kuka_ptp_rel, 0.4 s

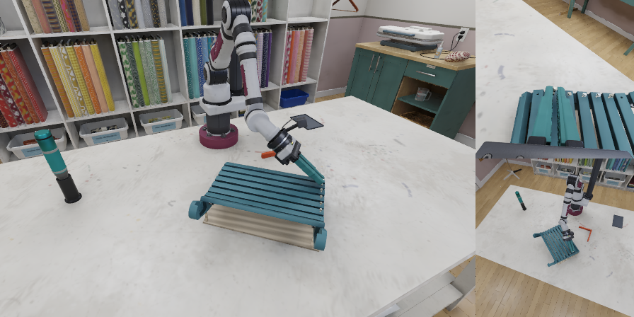R joints 3 40 113 100 44 16, 512 108 116, 59 54 -60, 71 -71 6, 6. Camera 926 -336 564, -75 35 -56, 42 91 0

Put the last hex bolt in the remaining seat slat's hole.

PTP_REL {A1 0.08, A2 0.63, A3 -0.20, A4 -0.07, A5 0.48, A6 -0.06}
GRIP(0.0)
